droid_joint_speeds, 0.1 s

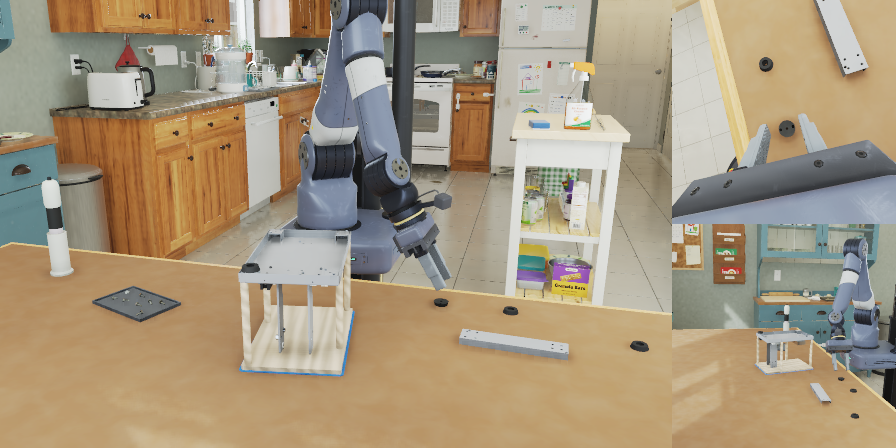R joints -39 34 118 72 23 -113, 307 312 55, 2 50 -87, 100 -5 -1, 42. Torso joints 444. Base. Camera 1422 453 484, -92 -29 -28, -30 95 0

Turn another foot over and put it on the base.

[0.01, 0.23, 0.05, 0.65, -0.06, -0.72, 0.65, 0.000, 0.000, 0.000, 0.00]
